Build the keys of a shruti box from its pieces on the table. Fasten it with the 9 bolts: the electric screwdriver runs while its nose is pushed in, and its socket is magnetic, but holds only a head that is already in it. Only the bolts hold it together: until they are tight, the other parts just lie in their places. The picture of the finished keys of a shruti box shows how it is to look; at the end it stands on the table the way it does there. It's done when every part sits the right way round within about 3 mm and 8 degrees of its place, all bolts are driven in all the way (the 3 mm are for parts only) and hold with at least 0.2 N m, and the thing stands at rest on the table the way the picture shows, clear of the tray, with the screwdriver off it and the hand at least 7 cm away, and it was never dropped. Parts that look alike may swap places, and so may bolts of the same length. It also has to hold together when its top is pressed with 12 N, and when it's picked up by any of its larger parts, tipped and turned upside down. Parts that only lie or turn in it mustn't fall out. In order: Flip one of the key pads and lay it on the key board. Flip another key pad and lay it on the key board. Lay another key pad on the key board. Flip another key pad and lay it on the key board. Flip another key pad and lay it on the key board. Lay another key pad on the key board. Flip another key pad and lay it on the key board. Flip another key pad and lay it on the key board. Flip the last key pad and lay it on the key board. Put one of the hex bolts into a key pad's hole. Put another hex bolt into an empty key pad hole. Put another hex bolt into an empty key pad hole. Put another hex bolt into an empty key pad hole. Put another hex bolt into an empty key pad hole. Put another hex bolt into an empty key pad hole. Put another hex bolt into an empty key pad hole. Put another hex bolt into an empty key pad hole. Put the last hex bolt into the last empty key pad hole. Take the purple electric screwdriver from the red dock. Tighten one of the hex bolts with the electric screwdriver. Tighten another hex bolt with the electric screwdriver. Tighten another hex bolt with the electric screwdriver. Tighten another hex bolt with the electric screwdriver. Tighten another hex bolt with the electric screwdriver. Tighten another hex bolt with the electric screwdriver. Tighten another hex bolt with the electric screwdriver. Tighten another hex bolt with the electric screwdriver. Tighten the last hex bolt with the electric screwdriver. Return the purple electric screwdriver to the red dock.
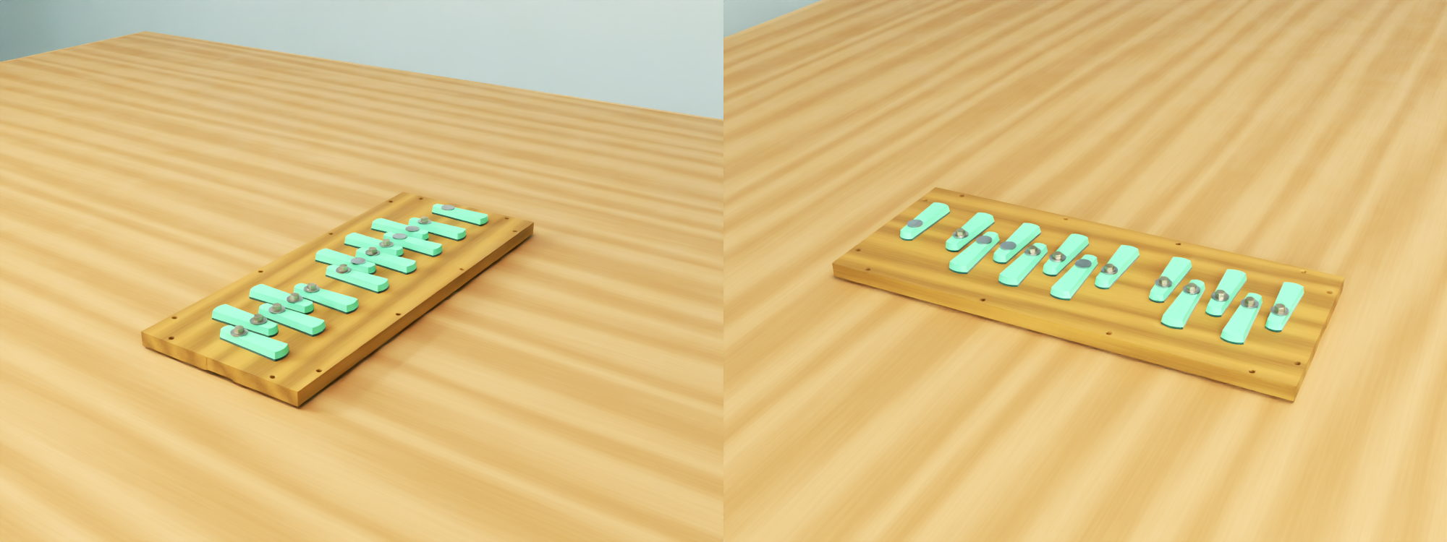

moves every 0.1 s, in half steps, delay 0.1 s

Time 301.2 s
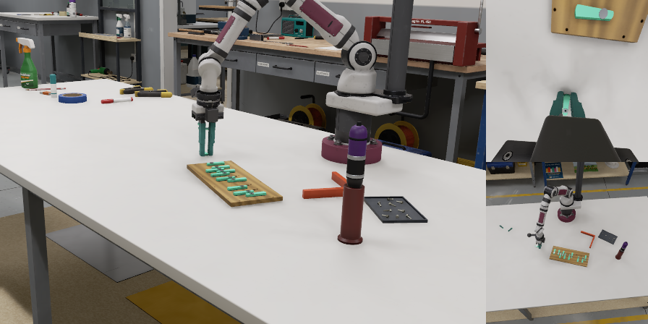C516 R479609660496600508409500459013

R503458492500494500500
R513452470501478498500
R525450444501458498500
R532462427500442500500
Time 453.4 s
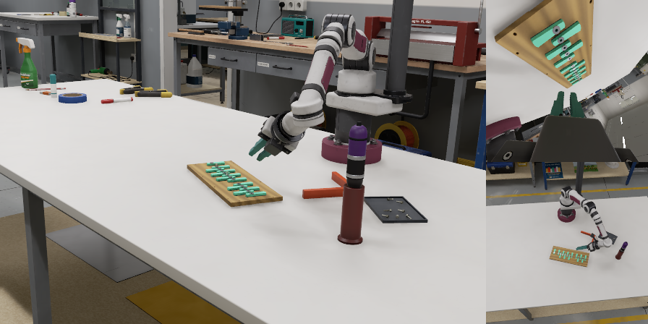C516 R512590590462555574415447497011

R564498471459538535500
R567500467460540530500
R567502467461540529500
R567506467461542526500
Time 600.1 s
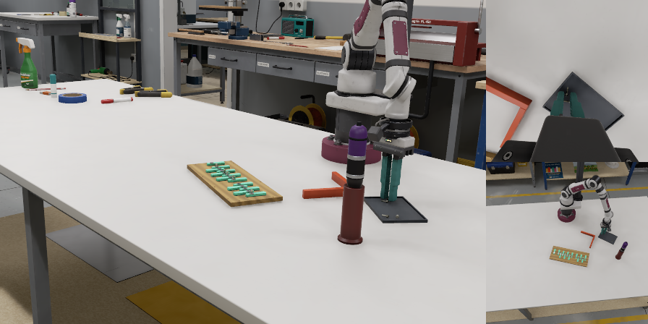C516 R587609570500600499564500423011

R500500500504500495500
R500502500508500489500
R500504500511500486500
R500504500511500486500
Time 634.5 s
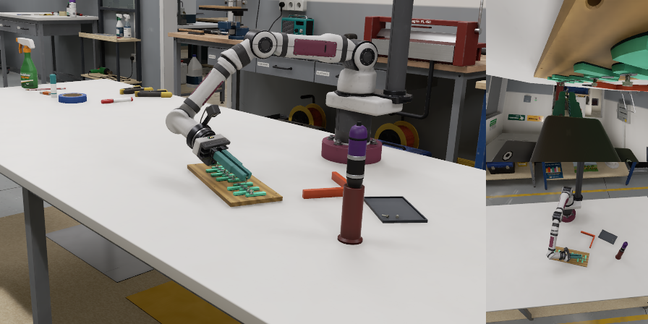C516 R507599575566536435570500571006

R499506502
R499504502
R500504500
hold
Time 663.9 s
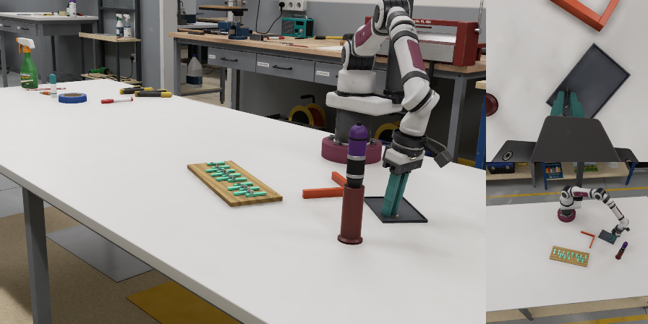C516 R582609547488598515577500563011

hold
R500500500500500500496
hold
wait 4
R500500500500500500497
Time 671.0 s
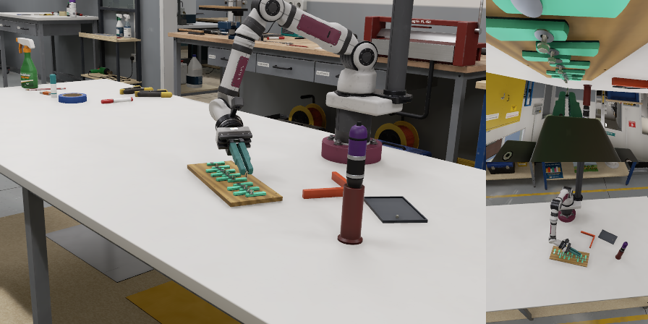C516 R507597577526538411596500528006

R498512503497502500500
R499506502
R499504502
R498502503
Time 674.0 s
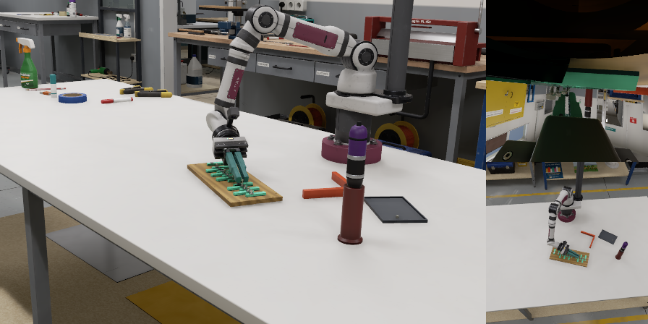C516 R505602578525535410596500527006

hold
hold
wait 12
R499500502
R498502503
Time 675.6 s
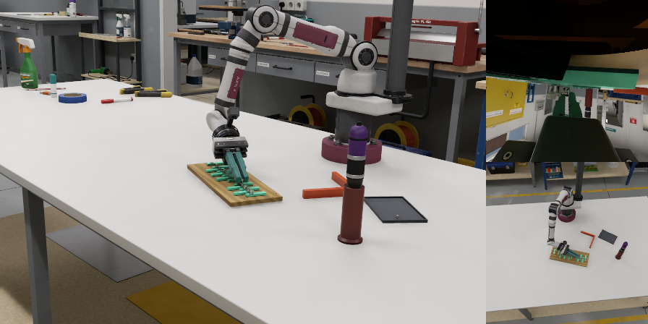C516 R505602578525535410596500527006

hold
R502500501
hold
R501500498
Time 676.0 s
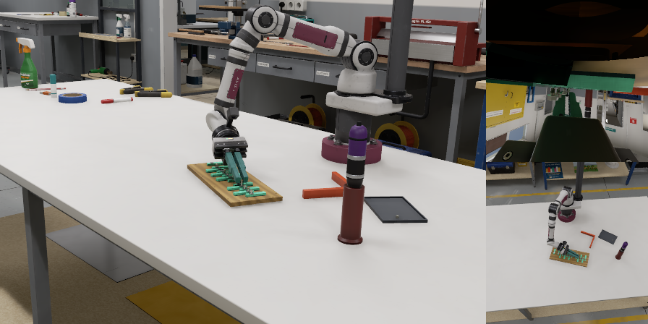C516 R505602579525535410596500527006

hold
R498500499
hold
R500502500
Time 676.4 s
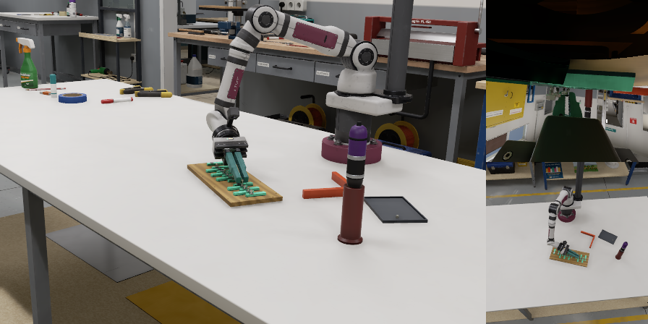C516 R505602579525535410596500527006

hold
R500502500
R500502500
R500504500
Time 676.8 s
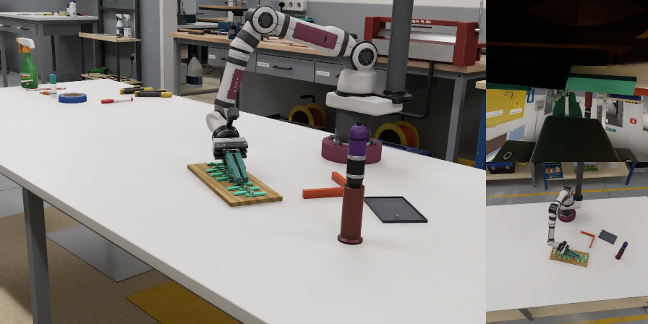C516 R505602579525535410596500527006

R500506500
R499506502500500500508
R499504502
hold
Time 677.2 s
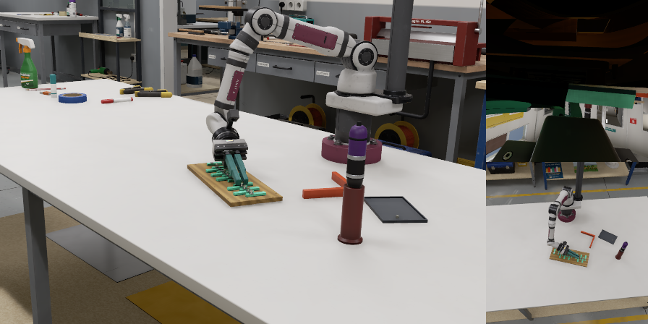C516 R505603579525535410596500527006

hold
hold
hold
hold
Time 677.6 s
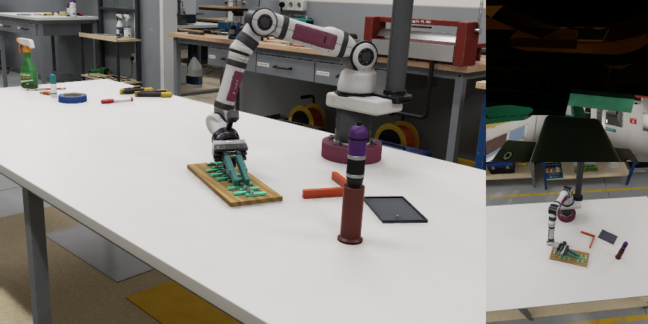C516 R505603579525535410596500527014

hold
hold
hold
hold
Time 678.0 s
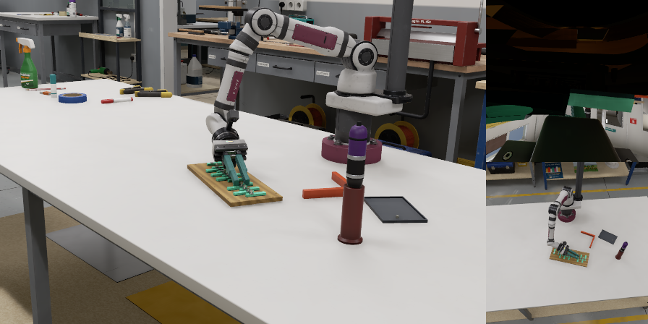C516 R505603579525535410596500527014

hold
hold
hold
hold
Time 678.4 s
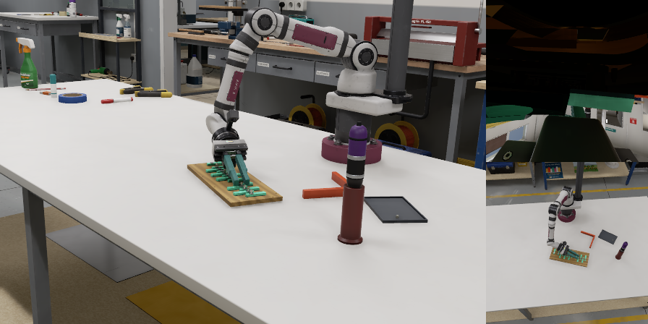C516 R505603579525535410596500527014

hold
hold
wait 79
R500496500
R503488500
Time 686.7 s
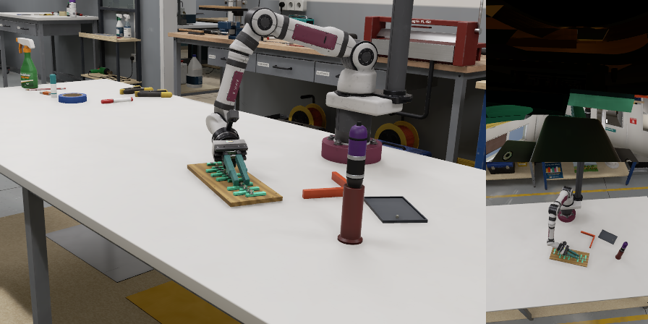C516 R505603579525535410596500527014

R506478499502500501500
R508466496509500502500
R515458494516502502497
R526458489524502505507
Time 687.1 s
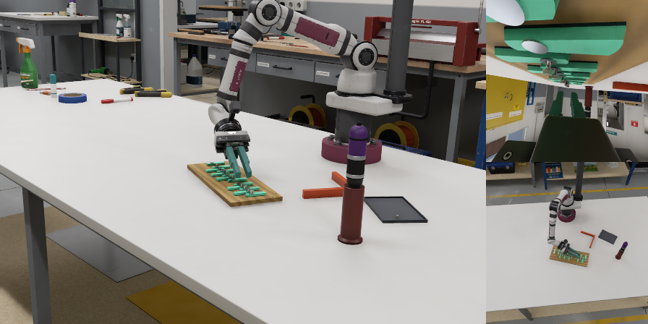C516 R506597578524540411597500526014

R534460485530502507500
R536464485534502508500
R538466483537502507500
R542466481537502507500
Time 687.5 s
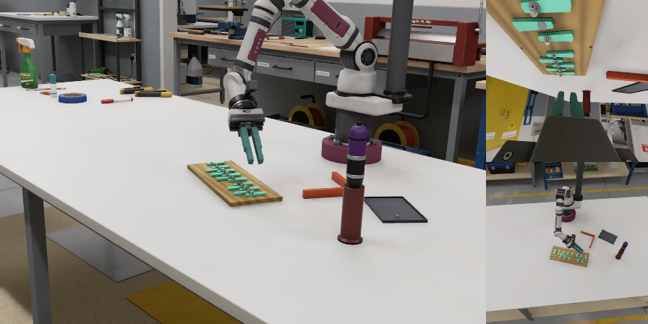C516 R513589576518561423597500523011

R542468481535502506500
R542470481534502505500
R539474481529504504500
R536478482526504505500
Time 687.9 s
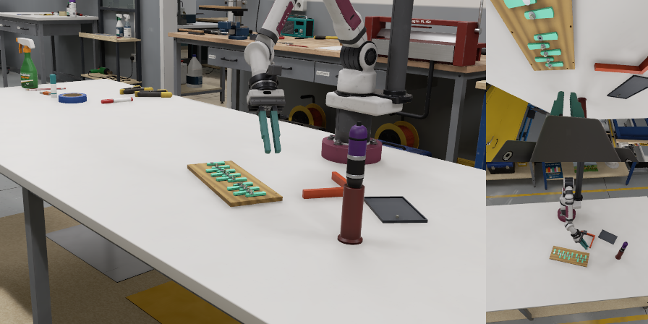C516 R521583572513578439598500522011

R536482482523506502500
R537486480522506501500
R541488478522508501500
R546490479523508502500
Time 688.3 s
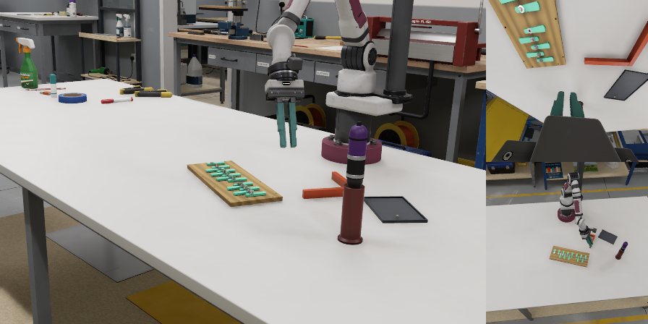C516 R530579568508589454598500518011

R551492478522510501500
R557492477522512501500
R567494473524514501500
R578500466526518499500
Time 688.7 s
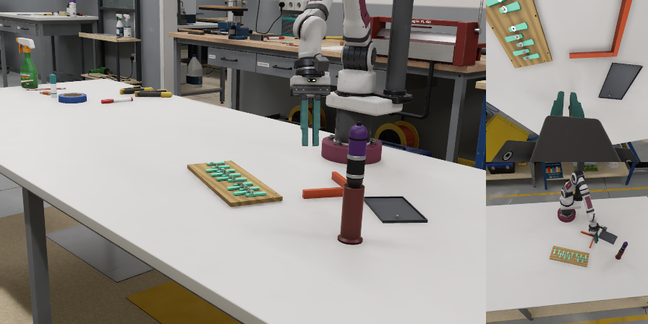C516 R541577563503595470599500510011

R585510463528522499500
R590522462528522499500
R590536462530522497500
R586546464532524494500
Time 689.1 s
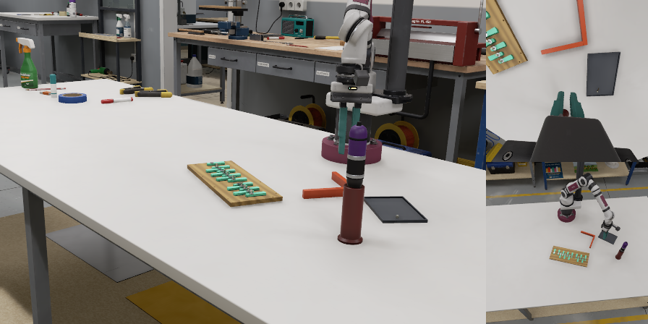C516 R562580555499600493600501493011

R581554465530526493500
R572562464529524491500
R562568467526522489500
R552572474520518490500
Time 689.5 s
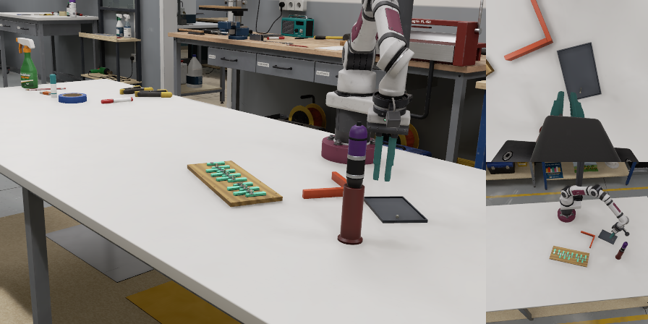C516 R579592547503598518597501475011

R538568483514514491500
R524556491508508493500
R511538496502504497500
R502520497
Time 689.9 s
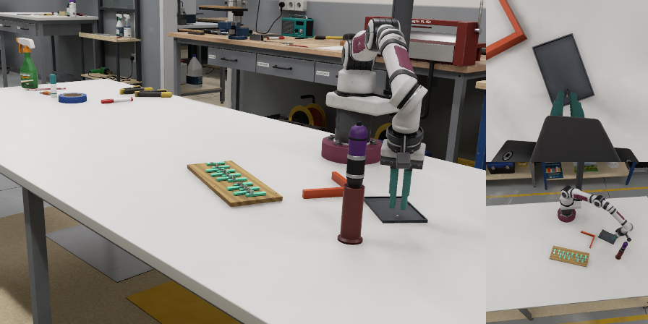C516 R586605544509596527594501467011

hold
hold
hold
hold
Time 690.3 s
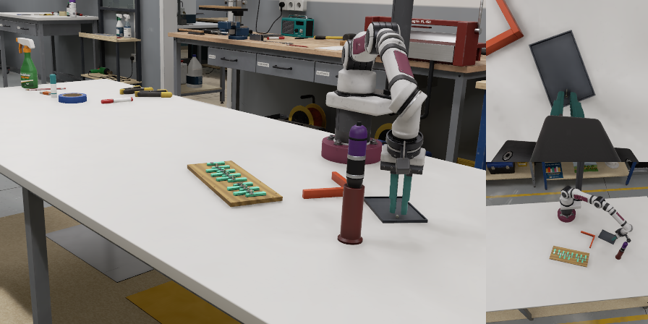C516 R586606544509596527594500466011

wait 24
R500502500
R498508499
R496510499
R497508500
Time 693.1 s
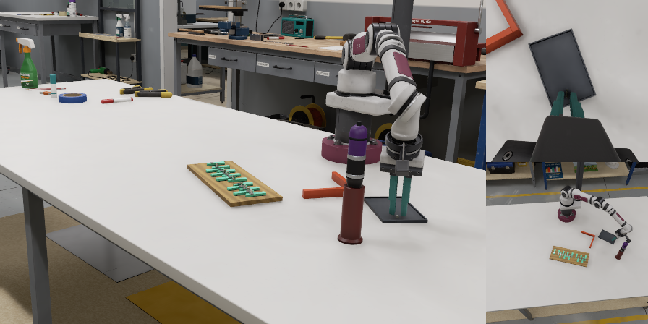C516 R586607544510596527594500466011

R500506500
R501504498
R501504498
hold
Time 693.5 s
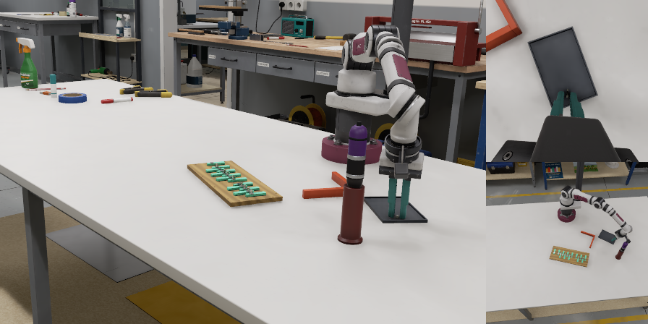C516 R586609544510596527594500466011

hold
R499500502501500498496
hold
hold
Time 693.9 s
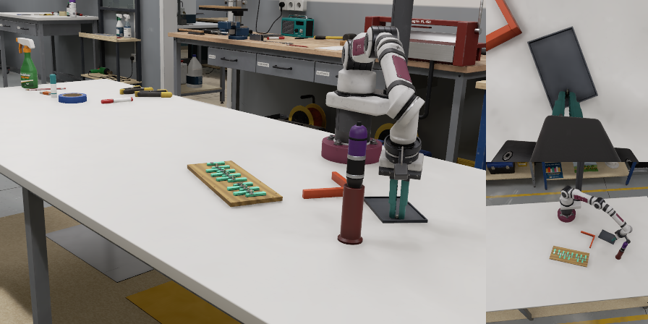C516 R586609544510596527594500466006

R500500500500498500497
hold
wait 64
R500498500
R500490500
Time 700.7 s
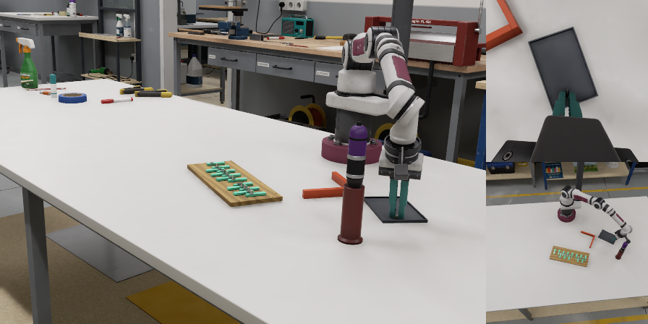C516 R586609544510596527594500467006

R500478500499500502500
R496464502
R491448506496502502500
R483430512493502502500
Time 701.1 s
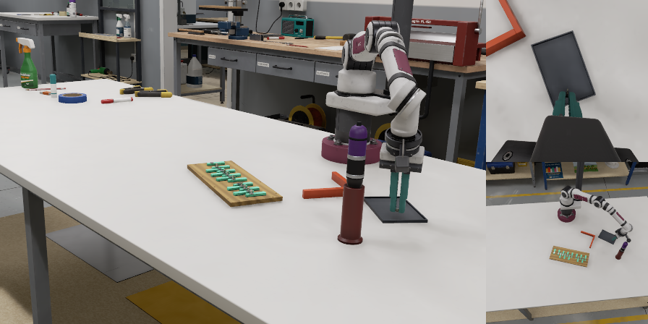C516 R585604544509596527594500467006

R478416519490500503500
R470408523489500504500
R465406524491500506500
R463406523491500506500
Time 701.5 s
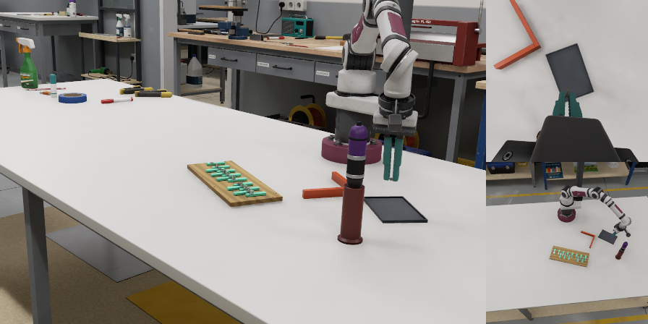C516 R582589547508598520594499466006

R466406522489500504500
R468402523489500504500
R467398528490500507500
R461400529488500506500
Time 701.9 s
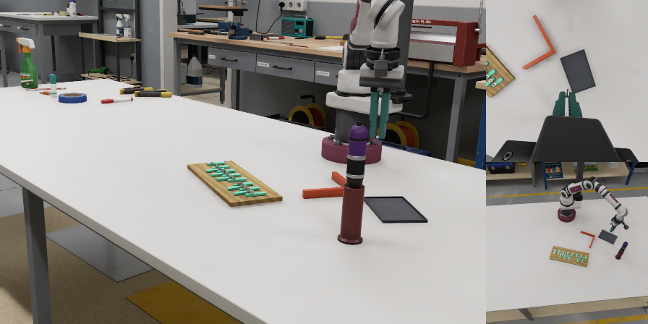C516 R573566552504599509594499466006

R457406531488502506500
R455410534487502508500
R447416538484500508500
R436426539481500508500
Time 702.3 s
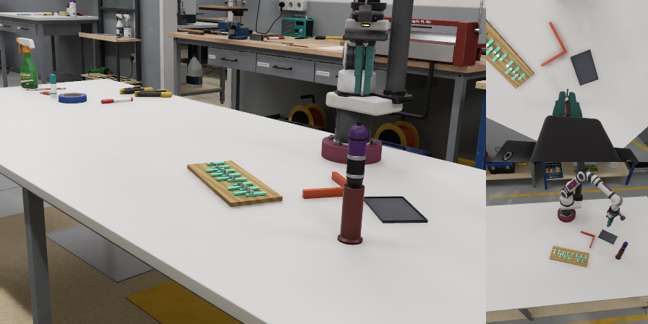C516 R564544559500600498594499465006

R426438540480502510500
R416456540480502510500
R411480539477502510500
R413510540473502513500
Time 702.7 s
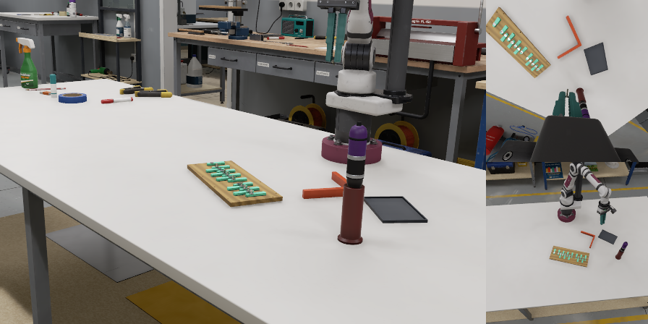C516 R548531567494598481594499465006

R417534538471502516500
R423554533469502515500
R433564527469502515500
R445566524473502513500
